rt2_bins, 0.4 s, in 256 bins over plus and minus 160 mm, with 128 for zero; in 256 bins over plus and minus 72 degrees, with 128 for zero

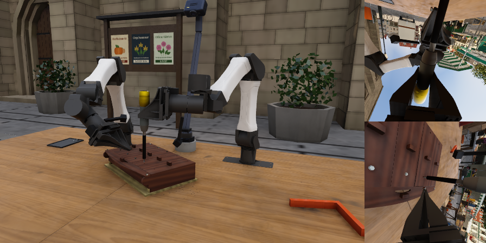R 407 -48 114, 5 79 -61, -4 62 79, 2. L 395 5 226, 23 -97 3, 97 23 2, 29. Camera 1119 433 368, -91 -37 -19, -38 93 1

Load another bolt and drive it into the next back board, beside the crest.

0 128 128 128 128 128 128 255 130 128 124 128 129 128 172
